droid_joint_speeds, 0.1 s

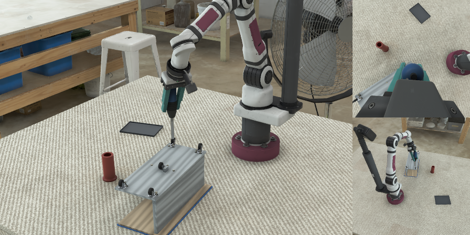R joints 4 16 99 -51 92 94, 328 -115 261, -20 -37 -91, -88 47 0, 33. Camera 1475 824 887, -71 -57 -41, -61 79 -3

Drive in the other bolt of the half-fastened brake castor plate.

[0.02, -0.06, 0.09, 0.07, -0.15, 0.09, 0.71]
